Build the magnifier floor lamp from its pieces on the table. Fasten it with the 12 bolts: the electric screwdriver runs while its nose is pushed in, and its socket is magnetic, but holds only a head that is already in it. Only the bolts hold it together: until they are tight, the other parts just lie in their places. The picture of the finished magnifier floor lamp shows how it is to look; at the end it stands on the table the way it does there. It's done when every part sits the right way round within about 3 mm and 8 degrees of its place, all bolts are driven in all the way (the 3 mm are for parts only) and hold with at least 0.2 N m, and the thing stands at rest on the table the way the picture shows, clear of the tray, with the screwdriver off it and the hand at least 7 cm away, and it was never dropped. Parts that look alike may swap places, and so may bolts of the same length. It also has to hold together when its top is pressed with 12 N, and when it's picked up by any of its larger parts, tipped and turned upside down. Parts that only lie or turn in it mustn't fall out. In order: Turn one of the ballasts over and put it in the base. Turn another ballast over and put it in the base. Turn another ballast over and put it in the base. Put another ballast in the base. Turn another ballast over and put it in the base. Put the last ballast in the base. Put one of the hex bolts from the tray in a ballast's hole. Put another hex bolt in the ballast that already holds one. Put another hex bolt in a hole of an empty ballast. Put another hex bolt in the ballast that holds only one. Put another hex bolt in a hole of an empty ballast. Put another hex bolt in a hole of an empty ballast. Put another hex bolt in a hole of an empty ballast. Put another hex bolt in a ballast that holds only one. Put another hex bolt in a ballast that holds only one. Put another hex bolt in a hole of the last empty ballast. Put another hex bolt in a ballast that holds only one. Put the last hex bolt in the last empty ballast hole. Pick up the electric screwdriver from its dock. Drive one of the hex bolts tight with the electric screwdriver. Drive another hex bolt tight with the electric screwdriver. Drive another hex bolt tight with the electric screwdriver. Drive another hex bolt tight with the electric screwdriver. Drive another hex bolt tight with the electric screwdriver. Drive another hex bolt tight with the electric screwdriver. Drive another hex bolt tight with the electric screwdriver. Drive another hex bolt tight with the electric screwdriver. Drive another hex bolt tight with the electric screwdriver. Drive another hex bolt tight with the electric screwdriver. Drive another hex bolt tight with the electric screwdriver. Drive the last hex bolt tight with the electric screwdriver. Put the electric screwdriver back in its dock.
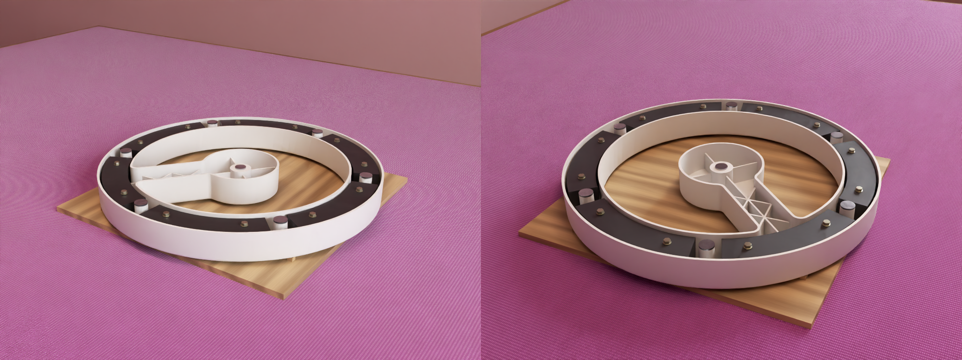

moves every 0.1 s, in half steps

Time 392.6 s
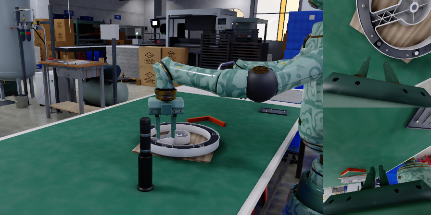C515 R616587629492571430599500489012e689543646 L507587476501600499600499505038e568535437

R570514569e536470503
R574512567
R577514561
R581514556e532484497
R586512546500498498500
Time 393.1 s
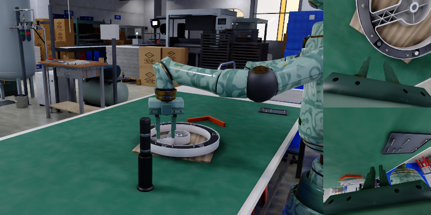C515 R639591649492571430599500489012e699536646 L508587476501600499600499505038e568535437

R591514534
R595510517500498500500
R602508501
R603506493500498498500
R601508489
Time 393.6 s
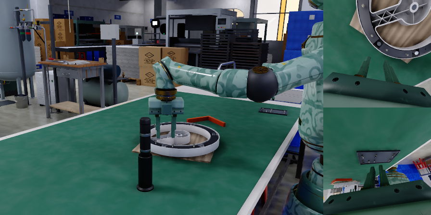C515 R665593651493571430600500490012e715537639 L508587476501600499600499505038e568535437

R582518481e548516462
R557530473
R528530474
R510522483
R501512492500498500500
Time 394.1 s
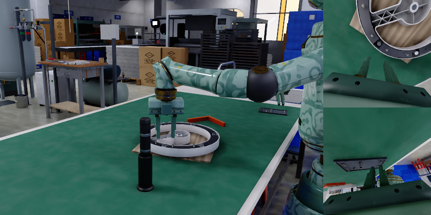C515 R676599646494571430600500491012e724542630 L508587476501600499600499505038e568535437

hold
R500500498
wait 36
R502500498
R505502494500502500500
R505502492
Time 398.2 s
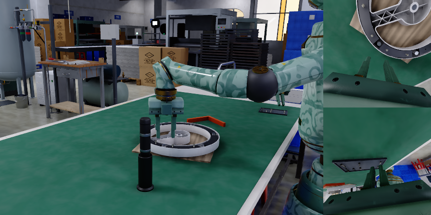C515 R676600645494571430600500491012e724543630 L507587476501600499600499505038e568535437

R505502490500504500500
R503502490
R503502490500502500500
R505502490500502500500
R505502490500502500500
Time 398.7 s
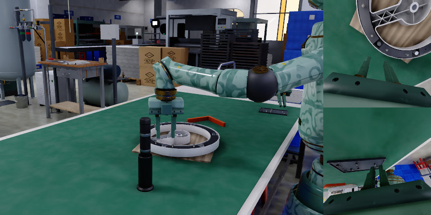C515 R677601643492571430599500488012e726544627 L508587476501600499600499505038e568535437

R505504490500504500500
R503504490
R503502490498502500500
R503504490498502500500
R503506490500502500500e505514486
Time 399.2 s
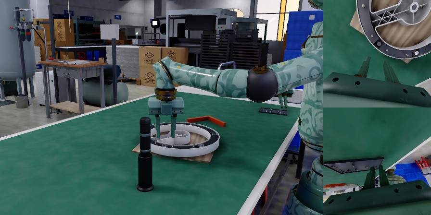C515 R678602640490571430599499486012e728545625 L508587476501600499600499505038e568535437

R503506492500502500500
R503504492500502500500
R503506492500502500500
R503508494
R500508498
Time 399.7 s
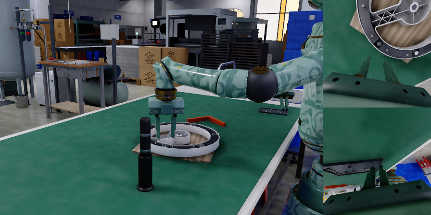C515 R678604638489571430599499484012e729547622 L508586476501600499600499505038e568535436

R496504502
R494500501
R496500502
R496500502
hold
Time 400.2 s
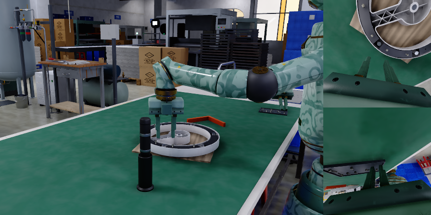C515 R677604639489571430599499484012e728548623 L508587476501600499600499505038e568535436

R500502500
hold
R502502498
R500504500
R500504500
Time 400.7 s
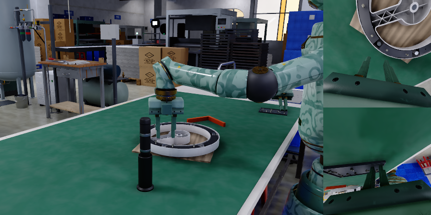C515 R677605639489571430599499484012e728548623 L508587476501600499600499505038e568535436

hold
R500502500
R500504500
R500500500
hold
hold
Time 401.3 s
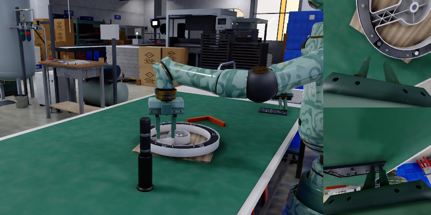C515 R677605639489571430599499484012e728548623 L508587476501600499600499505038e568535436

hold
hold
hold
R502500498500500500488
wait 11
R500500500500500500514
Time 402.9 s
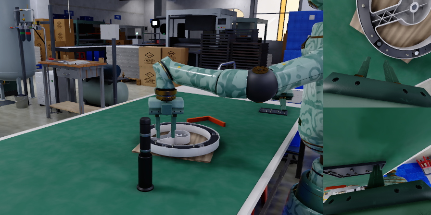C515 R677605639489571430599499484000e728548623 L508587476501600499600499505038e568535436

R500500500500500500512
hold
R500494500
R500484500
R505476514
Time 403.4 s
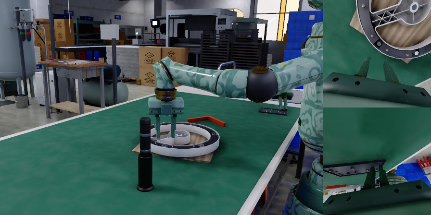C515 R677604639489571430599499484012e728547623 L508587476501600499600499505038e568535436

R509476535
R506480541
R505488535
R504494520
hold
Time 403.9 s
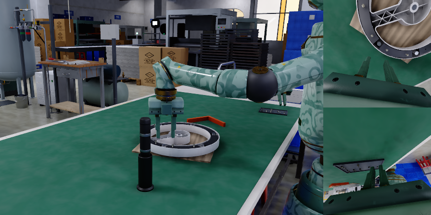C515 R678600647489570430599499484012e726542629 L507587476501600499600499505038e568535436

hold
hold
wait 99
R498498500
R496498498502496500500
R492500495502488500500
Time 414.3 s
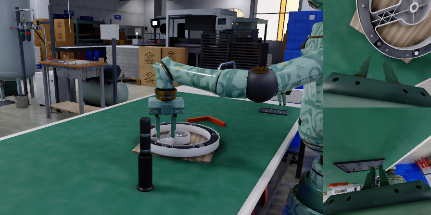C515 R678600647491571430599500487012e725542629 L508587476501600499600499505038e568535436

R484500495504482500500e485506511
R479500492504476500500
R473502490502468500500
R469502491500466500500
R469500491500466500500
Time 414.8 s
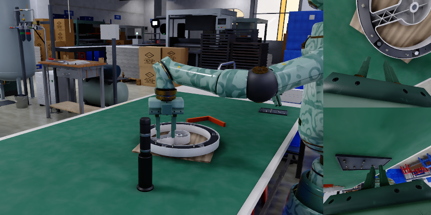C515 R670600645510572432599500514012e718541635 L507587476501600499600499505038e568535436

R473498492500468500500e461474535
R477496492498472500500
R482498494496480500500
R488498497498488500500
R494498497500494500500
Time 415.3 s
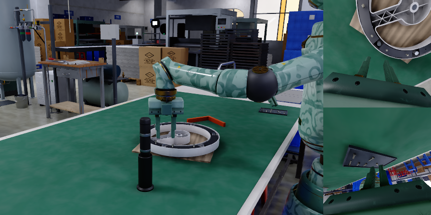C515 R665600643525571434594499534012e709536642 L507587476501600499600499505038e568535437

hold
hold
hold
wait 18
R502502496
R505504488
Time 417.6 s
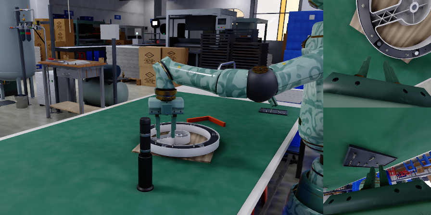C515 R665600642525571434594499534012e709536642 L507587476501600499600499505038e568535437

R508508475
R513512463500502500500
R513516465
R508518475e514524483
R503516488
